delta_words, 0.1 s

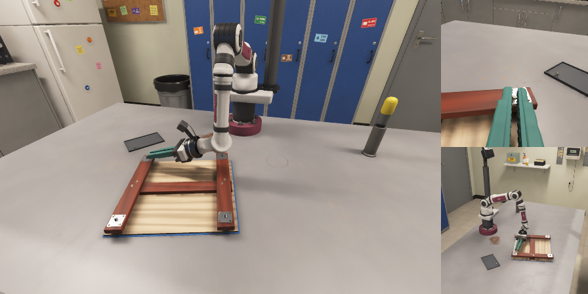R -234 376 572, -94 28 19, 20 0 98, 6. Camera 434, -1 52 85, 100 2 0

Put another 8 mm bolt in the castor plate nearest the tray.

R left 6 down 1 away 1 tipaway 0 close 6
